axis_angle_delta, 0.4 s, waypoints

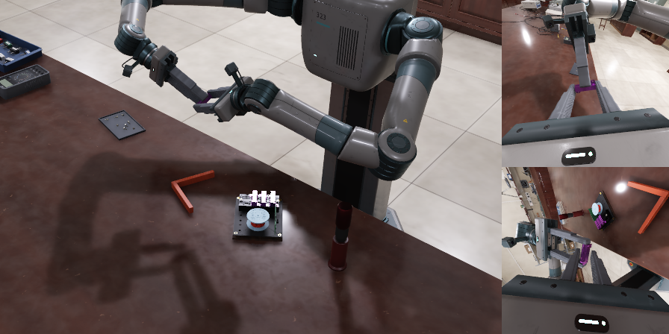R 546 -158 263, -16 88 -45, -28 -48 -83, 26. L 547 -142 263, -16 -87 -46, -95 0 32, 49. Base. Camera 1709 943 1217, -63 -50 -60, -63 77 2

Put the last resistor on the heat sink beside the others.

right position: 0.6 -4.3 2.2
left position: 0.6 2.5 -2.5; rotation: 0.93 0.04 0.36 10.2; gripper: 4.0
base: 0.0 0.0 0.0
